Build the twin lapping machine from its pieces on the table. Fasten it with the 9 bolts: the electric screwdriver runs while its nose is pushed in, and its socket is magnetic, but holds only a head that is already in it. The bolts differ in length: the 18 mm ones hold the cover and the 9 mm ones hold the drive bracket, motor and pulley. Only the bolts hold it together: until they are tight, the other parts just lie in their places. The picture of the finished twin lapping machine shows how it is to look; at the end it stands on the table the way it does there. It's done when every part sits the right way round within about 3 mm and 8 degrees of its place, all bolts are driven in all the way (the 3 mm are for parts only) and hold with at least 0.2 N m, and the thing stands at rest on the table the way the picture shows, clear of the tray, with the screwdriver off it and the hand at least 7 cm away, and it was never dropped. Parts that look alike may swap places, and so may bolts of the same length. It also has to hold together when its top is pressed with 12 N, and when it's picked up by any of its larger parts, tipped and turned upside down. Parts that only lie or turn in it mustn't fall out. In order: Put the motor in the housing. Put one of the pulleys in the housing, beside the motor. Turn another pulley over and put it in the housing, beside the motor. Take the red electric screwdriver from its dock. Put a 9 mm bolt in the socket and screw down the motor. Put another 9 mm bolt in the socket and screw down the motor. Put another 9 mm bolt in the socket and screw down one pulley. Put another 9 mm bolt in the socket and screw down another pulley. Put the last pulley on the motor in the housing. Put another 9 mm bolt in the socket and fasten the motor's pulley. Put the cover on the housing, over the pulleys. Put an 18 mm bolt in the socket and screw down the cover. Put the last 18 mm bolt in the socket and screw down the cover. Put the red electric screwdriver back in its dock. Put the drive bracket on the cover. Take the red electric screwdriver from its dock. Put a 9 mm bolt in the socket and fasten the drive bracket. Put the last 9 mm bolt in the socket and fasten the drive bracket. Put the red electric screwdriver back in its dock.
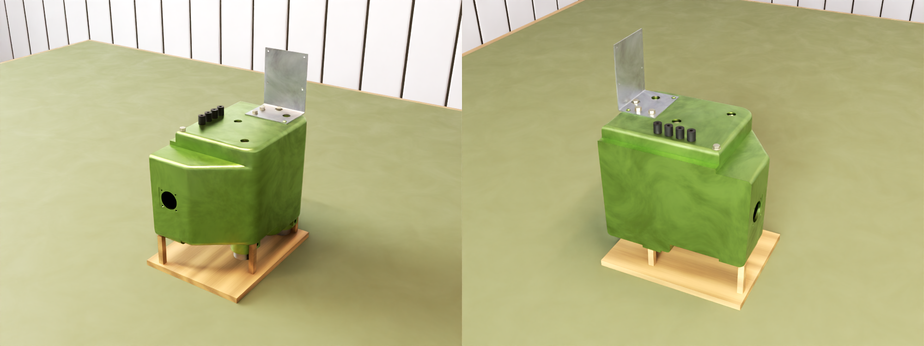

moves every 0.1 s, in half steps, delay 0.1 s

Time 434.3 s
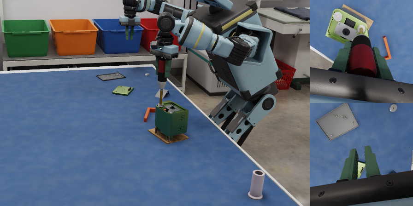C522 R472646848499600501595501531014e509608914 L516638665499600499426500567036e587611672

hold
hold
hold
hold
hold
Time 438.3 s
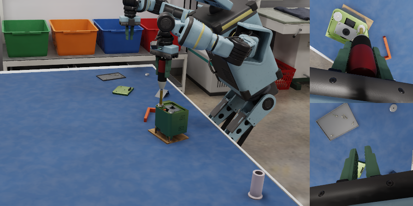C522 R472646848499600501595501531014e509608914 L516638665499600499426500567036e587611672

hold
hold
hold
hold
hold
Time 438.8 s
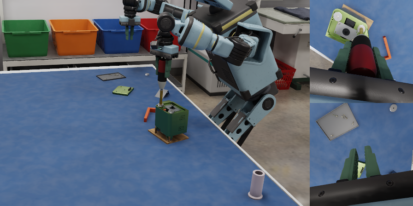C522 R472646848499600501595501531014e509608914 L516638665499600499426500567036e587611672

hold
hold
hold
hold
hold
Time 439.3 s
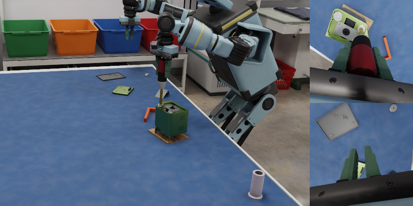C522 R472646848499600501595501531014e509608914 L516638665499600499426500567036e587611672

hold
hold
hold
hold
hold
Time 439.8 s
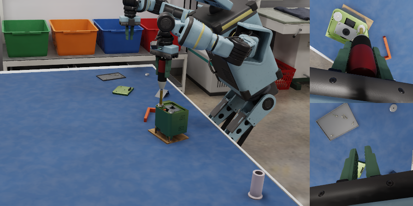C522 R472646848499600501595501531014e509608914 L516638665499600499426500567036e587611672

hold
hold
hold
hold
hold
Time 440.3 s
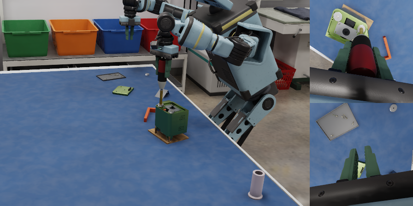C522 R472646848499600501595501531014e509608914 L516638665499600499426500567036e587611672

hold
hold
hold
hold
hold
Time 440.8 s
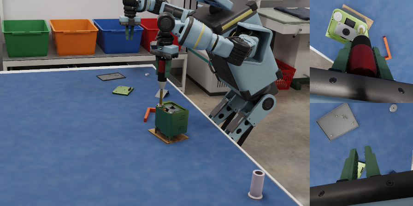C522 R472646848499600501595501531014e509608914 L516638665499600499426500567036e587611672

hold
hold
hold
hold
hold
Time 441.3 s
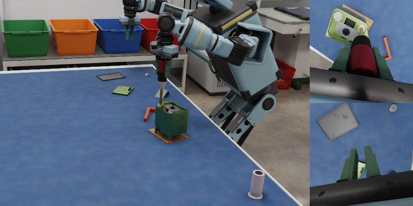C522 R472646848499600501595501531014e509608914 L516638665499600499426500567036e587611672

hold
hold
hold
hold
hold
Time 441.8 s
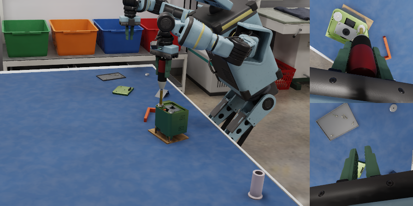C522 R472646848499600501595501531014e509608914 L516638665499600499426500567036e587611672

hold
hold
hold
hold
hold
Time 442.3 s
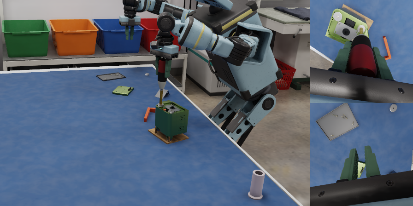C522 R472646848499600501595501531014e509608914 L516638665499600499426500567036e587611672

hold
hold
hold
hold
hold
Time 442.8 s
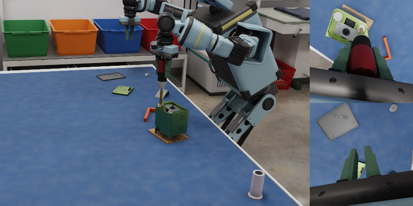C522 R472646848499600501595501531014e509608914 L516638665499600499426500567036e587611672

hold
hold
hold
hold
hold
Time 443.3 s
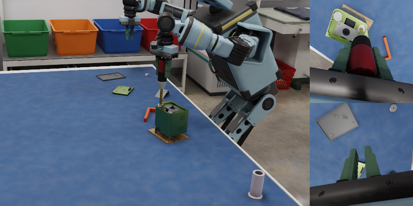C522 R472646848499600501595501531014e509608914 L516638665499600499426500567036e587611672

hold
hold
hold
hold
hold
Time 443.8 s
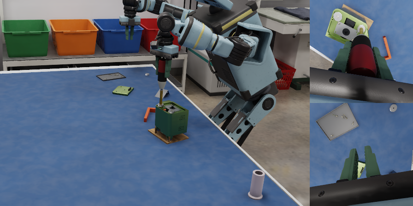C522 R472646848499600501595501531014e509608914 L516638665499600499426500567036e587611672

hold
hold
hold
hold
hold
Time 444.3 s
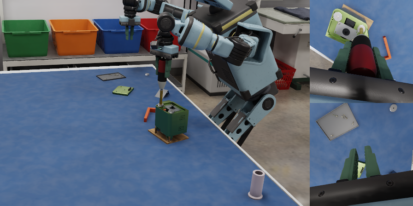C522 R472646848499600501595501531014e509608914 L516638665499600499426500567036e587611672

hold
hold
hold
hold
hold
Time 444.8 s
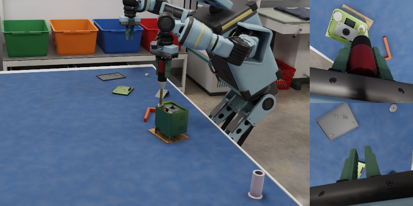C522 R472646848499600501595501531014e509608914 L516638665499600499426500567036e587611672

hold
hold
hold
hold
hold
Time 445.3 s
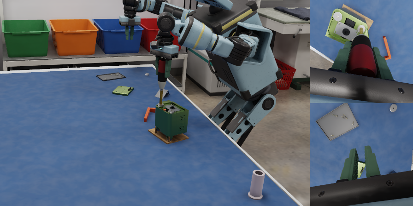C522 R472646848499600501595501531014e509608914 L516638665499600499426500567036e587611672

hold
hold
hold
hold
hold
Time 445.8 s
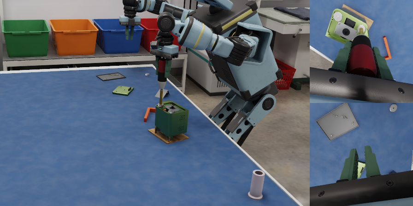C522 R472646848499600501595501531014e509608914 L516638665499600499426500567036e587611672

hold
hold
hold
hold
hold
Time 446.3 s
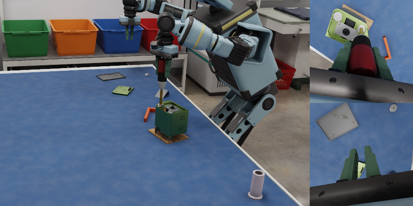C522 R472646848499600501595501531014e509608914 L516638665499600499426500567036e587611672

hold
hold
hold
hold
hold
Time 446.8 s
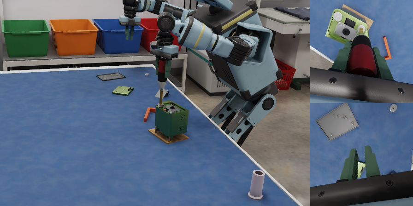C522 R472646848499600501595501531014e509608914 L516638665499600499426500567036e587611672

hold
hold
hold
hold
hold
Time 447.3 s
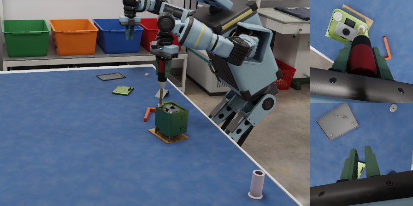C522 R472646848499600501595501531014e509608914 L516638665499600499426500567036e587611672

hold
hold
hold
hold
hold
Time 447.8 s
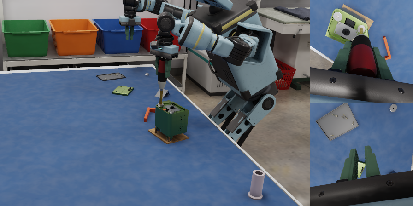C522 R472646848499600501595501531014e509608914 L516638665499600499426500567036e587611672

hold
hold
hold
hold
hold
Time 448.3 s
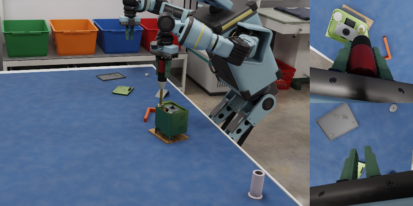C522 R472646848499600501595501531014e509608914 L516638665499600499426500567036e587611672

hold
hold
hold
hold
hold
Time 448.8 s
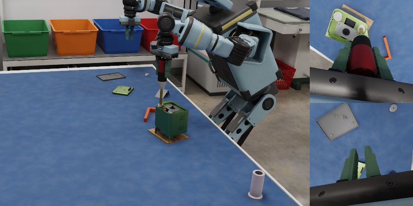C522 R472646848499600501595501531014e509608914 L516638665499600499426500567036e587611672

hold
hold
hold
hold
hold
